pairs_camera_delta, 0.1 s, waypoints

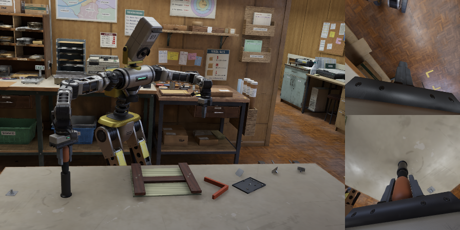R -453 190 1367, -5 96 27, -54 20 -82, 34. L 200 6 2095, -7 96 27, 53 -19 82, 0. Base. Camera 1515, 6 -96 -28

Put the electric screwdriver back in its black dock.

R: position x=-1 y=-1 z=+0 rotation rx=+0.0 ry=+0.0 rz=+0.2 grip=-10 | L: position x=+0 y=+0 z=+0 | base forward=+0 left=+0 turn_left=+0.0
